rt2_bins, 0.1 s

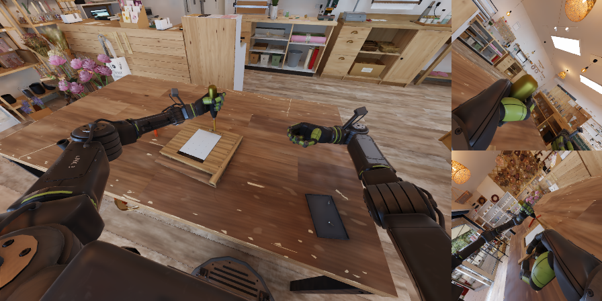R 540 -88 175, -78 62 -13, 62 78 0, 6, tips 17 32 106, 18 62 108, 6 44 74, -10 40 66, -21 39 59. L 660 187 218, 2 -100 6, -99 -3 -15, 0, tips 36 -63 102, 20 -35 72, 5 -34 72, -9 -29 67, -21 -28 67. Base. Head 17 47. Camera 101 24 541, 65 20 -73, 29 -96 0

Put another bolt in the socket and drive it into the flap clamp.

0 128 128 128 128 128 128 239 128 128 128 128 128 128 128 128 128 128 128 128 128 128 128 128 128 128 128 128 128 254 128 128 128 128 128 128 128 128 128 128 128 128 128 128 128 128 128 128 128 128
